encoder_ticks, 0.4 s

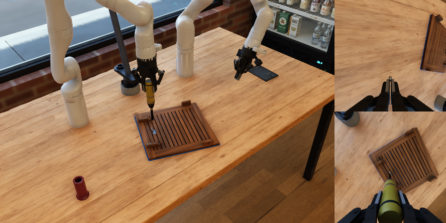R joints 12 13 -28 104 6 63 -95, 356 -112 1010, 0 2 -100, 79 61 1, 33. L joints -57 37 -30 115 -10 48 45, 375 411 861, 0 -48 -88, -13 -87 48, 2. Camera 1337 -752 1770, -64 47 -61, 62 79 -4
2186,2201,1724,3234,2118,2769,970,33,1399,2466,1709,3357,1937,2590,2565,2

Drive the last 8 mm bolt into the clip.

2185,2200,1724,3233,2117,2771,970,23,1368,2511,1623,3371,1945,2569,2711,0
